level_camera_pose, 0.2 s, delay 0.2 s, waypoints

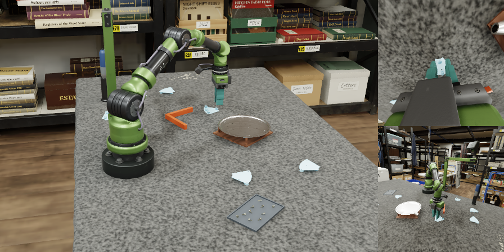R 131 730 1790, 0 100 0, 14 0 -99, 23. Camera 1534, 0 43 90, 100 -1 0
R533682697500600500514500401023

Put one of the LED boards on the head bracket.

R532683698500600500514500401023
